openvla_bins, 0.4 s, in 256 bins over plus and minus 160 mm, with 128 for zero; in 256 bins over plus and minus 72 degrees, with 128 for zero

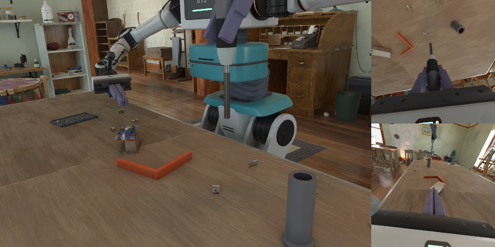R -198 -70 989, 44 50 -75, -89 15 -42, 2. L 55 -146 503, -40 91 5, 46 25 -85, 34. Base. Camera 323, -5 -95 -30

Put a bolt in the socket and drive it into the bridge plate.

142 132 110 121 131 123 0 89 115 188 128 128 128 1 128 128 128
